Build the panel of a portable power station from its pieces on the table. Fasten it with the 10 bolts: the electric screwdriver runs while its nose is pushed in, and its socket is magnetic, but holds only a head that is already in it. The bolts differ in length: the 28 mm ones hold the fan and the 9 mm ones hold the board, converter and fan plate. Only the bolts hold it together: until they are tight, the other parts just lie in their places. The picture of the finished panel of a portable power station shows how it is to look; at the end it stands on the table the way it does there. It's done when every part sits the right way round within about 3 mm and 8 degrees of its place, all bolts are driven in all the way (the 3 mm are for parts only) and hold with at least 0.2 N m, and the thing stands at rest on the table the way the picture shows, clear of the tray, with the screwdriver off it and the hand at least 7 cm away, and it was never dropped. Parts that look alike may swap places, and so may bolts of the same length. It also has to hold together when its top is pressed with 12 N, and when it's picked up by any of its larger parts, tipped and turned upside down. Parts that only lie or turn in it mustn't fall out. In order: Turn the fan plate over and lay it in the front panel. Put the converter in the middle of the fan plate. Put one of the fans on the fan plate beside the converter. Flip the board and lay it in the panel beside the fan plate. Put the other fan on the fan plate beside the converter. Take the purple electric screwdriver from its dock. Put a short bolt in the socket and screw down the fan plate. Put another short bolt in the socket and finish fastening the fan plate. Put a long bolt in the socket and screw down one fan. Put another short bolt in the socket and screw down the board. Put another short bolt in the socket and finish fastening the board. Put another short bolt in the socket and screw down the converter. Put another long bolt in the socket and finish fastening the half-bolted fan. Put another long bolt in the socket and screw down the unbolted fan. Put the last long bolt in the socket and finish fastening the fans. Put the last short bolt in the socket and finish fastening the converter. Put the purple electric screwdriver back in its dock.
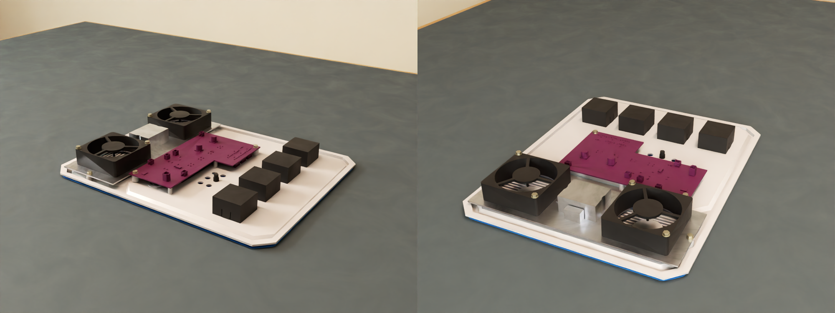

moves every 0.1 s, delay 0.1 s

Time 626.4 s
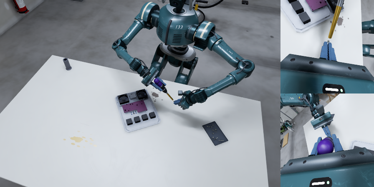C551 R536728444578546457442527423032e462721533 L555759438451579537546488588002e647694451

hold
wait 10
R500499500500500499500
hold
hold
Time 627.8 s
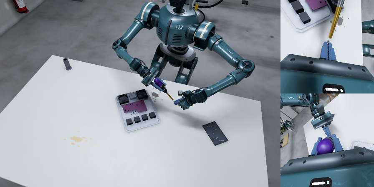C551 R536728444578546457442527423032e462721533 L555759438451579537546488588002e647694451

hold
R500500500
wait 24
R500499500
hold
hold
R501502500499501500500
R502505500
R503506501499500499500
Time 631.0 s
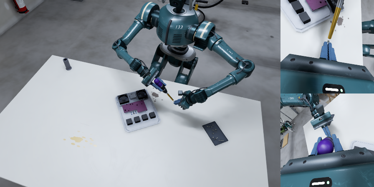C551 R536729444577546456441526424032e462722533 L555759438451579537546488588002e647694451

R503504500 L500499500
R503503499
hold
R500501500
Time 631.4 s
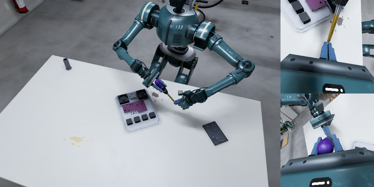C551 R537730443578545456442526423032e463723534 L556759437451579536546488588002e647694451

R499502500
hold
R500500499
R501499499
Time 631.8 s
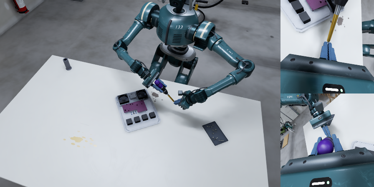C551 R537731443578544456442527423032e463724534 L556759437451579536546488588002e647694451

R502499499
R502500500
R502500501 L499499500
R501501502
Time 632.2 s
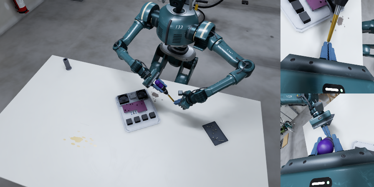C551 R537731443578545456442526423032e463723533 L556759437451579536546488588002e647694451

hold
R501501501496496501500
R502501501492490503500
R503501502486482505500
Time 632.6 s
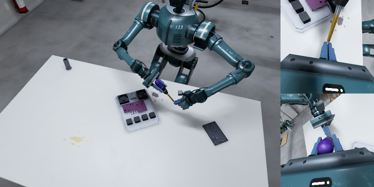C551 R537731444579544457444523420032e463724534 L556759437451579536546488588002e647694451

R503501503480475507500
R503501504477471508500
R503501504477471508500
R502501504476471508500
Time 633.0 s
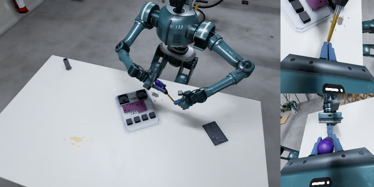C551 R537731445587542474474494404032e468724530 L556759437451580536546488588002e647694451

R502501504476471508500
R502502504477472508500
R501501504479474507500
R500501502489486504500
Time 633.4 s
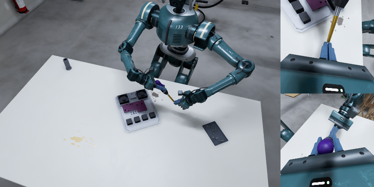C551 R538732446588547495515462409032e474718522 L555759437451579536546488588002e647694451

R501500501500500500500
R501500500505505499500
hold
R501500500501500500500
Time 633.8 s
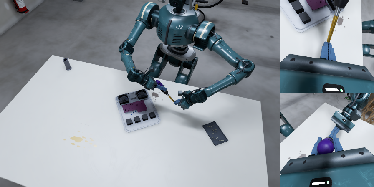C551 R537732446588548497519460410032e475717521 L555759437451579536546488588001e647694451

hold
R500500501
hold
hold
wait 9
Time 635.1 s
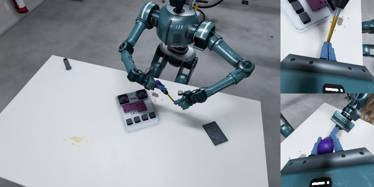C551 R538732446588548496519459410032e475717521 L555759437451579537546488588001e647694451

hold
hold
hold
hold
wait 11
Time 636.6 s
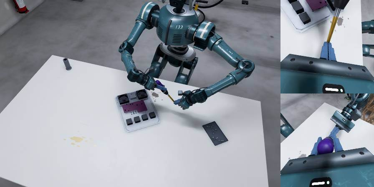C551 R538732446588548497519459410032e475717521 L555759437451579537546488588001e647694451

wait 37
L500501500500500500515
hold
hold
hold
hold
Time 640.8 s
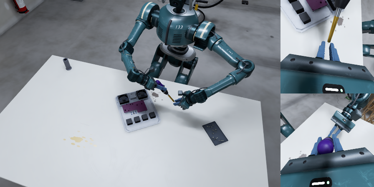C551 R538732446588548497519460410032e475717521 L555759437451579537546488588016e647694451

hold
L500499500
L501498500
L502496498
R498497501 L506492496500499499500
R496495501 L509488493501497498497
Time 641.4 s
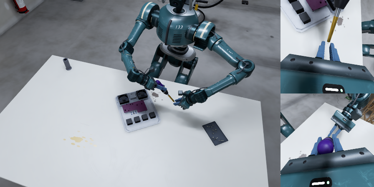C551 R538732446588548497519460410032e475717521 L556758437451579537546488588016e648694451

R493493504501502502500 L513488492504492495507
R490493508503503504500 L515493491507486491500
R488497512506505506500 L517500490510480487500
R487501515508507509500e483500511 L518505490512476484500
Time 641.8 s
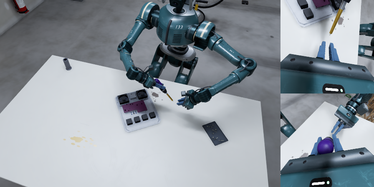C551 R535730448586551496518462409032e472716522 L561754434453581535535480592013e650692452

R487504518510509511500 L518507491512473483500
R487505518510510512500 L517506491511472483500
R487505518509510512500 L517506491511471483500
R487505518509511511500 L518507491511472483500
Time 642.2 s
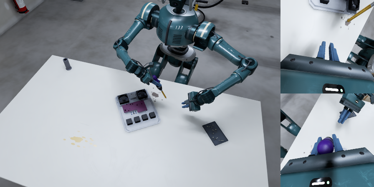C551 R530731455577564493511477403032e465715527 L568757430459585533493461592013e651692453

R486506518509511511500 L518507491510471484500e501495501
R486506518509512512500 L518506491509471484500
R486505518508512512500 L518506490508470484500
R487506519507513512500 L518507490508470484500
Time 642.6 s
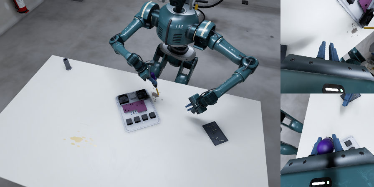C551 R524733462564576491498490401032e458710532 L576759426467589531449456573013e652690454

R486505518507513511500 L518506490507469485500
R487505517506513511500 L518506491507469485500
R488507516505512510500 L518506491506469485500
R490510513504510508500 L517506491505469485500
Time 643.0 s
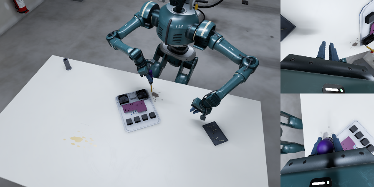C551 R519736470548587488480498402032e453707537 L583762422474593528415465538013e653690454

R493516509503506505500 L517506490504469486500
R497520505 L517506490504468486500
R499519502501501501500 L518506490504468486500
R500514500 L518507491503468486500
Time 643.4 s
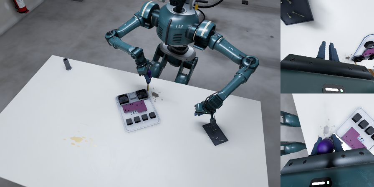C551 R516742474540591488470500404032e451707540 L591765418482595524402483494013e653690454

R500508500 L518507491502468487500
R500504500 L518506490501468487500
L517506490500468488500e499497499
R500500500e500504499 L517506490499468488500
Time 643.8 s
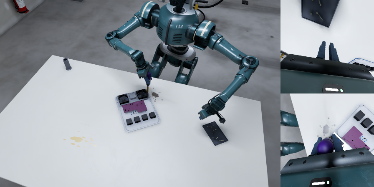C551 R516747474539591488470500405032e451709540 L598767414490597521413502450013e653691454

L518505490499467488500e499497499
Re500503499 L518506491499467488500
L515507490498470490500e497496498
L515511493498473490500
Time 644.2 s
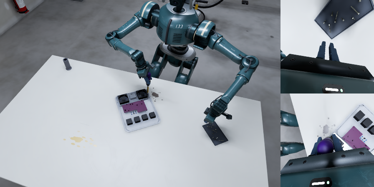C551 R516747474539591487470500405032e451709540 L605769410498599517447513417013e652690454

L510515494498480493500
L506520498498488496500
L503519499
L501514500
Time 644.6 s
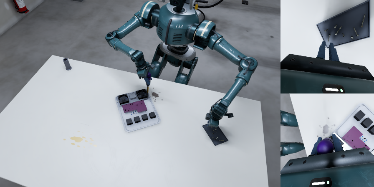C551 R516747474539591488470500405032e451709540 L610776407503599515475515404013e651691453

L500507501500500500500
hold
hold
hold
